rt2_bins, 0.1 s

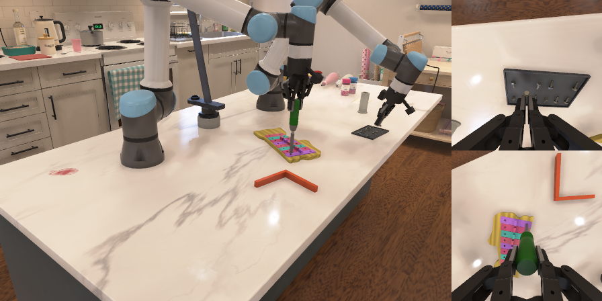R 457 -86 204, -1 0 -100, -32 -95 0, 29. L 609 402 53, -34 2 -94, -7 -100 0, 3. Camera 979 -1115 516, -57 72 -39, 78 62 1

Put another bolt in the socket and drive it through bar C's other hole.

0 128 128 127 128 128 128 255 126 122 138 122 120 123 255
